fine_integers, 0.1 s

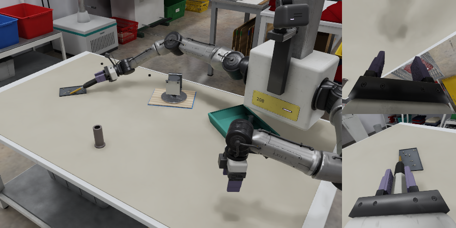R 309 -943 82, 85 -47 -25, -48 -88 2, 28. L 550 108 165, 3 -4 -100, 71 71 0, 64. Base. Camera 1239 506 899, -61 -58 -53, -69 73 -1
30925,-94341,8205,21869,-5389,16922,2790,55023,10803,16547,11831,28649,-326,6394,0,0,0

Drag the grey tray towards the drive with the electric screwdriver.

31690,-92827,8023,22504,-4786,17348,0,55074,10897,16583,11832,28647,-316,6394,0,0,-1
